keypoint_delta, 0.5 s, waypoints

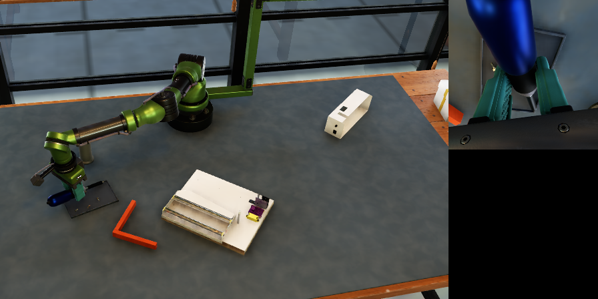R -355 1195 1076, 7 99 10, -80 0 60, 29. Camera 1243, 5 68 73, 100 -7 0

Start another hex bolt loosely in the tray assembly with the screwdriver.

R479489485491499506507499494
